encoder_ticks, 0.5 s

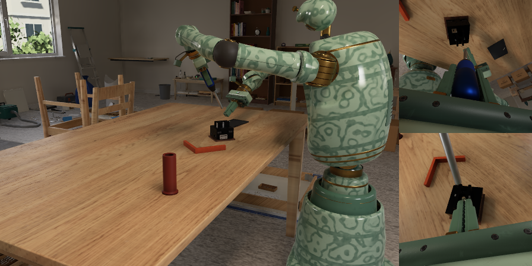R joints 101 32 -103 115 -135 37 27, 511 40 107, 31 70 -65, 91 -42 -1, 2. L joints 116 37 -88 77 -89 111 38, 557 143 263, -21 -48 -85, 53 -79 31, 34. Torso joints 211. Base. Camera -71 1533 427, 42 -87 -25, -90 -43 0
3203,2408,872,3353,508,2471,2354,2,3364,2467,1051,2924,1037,3309,2486,34,211,0,0,2048

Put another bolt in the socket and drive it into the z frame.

3199,2401,874,3347,504,2474,2357,3,3364,2468,1052,2924,1038,3310,2485,0,211,0,0,2048
